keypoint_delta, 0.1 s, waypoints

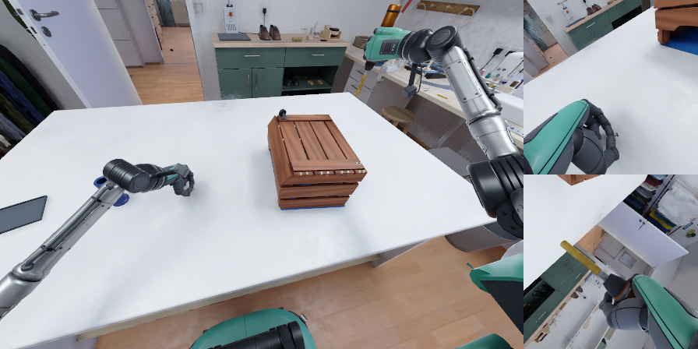R 370 130 688, 27 12 96, -96 14 26, 0, tips 34 64 102, 20 39 66, 5 38 66, -9 34 62, -22 32 59. L -210 465 347, 23 97 1, 3 0 -100, 0, tips 18 -40 106, 19 -52 108, 6 -45 64, -10 -42 57, -22 -41 52. Base. Head -14 37. Camera 1243, 3 74 67, 100 -4 0

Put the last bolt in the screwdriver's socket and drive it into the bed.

R495498498502503500502503500t500500500i501507491m500510493r499510492l499508489 L500500500t501497498i501504498m500500500r500501501l501501501 B500500499
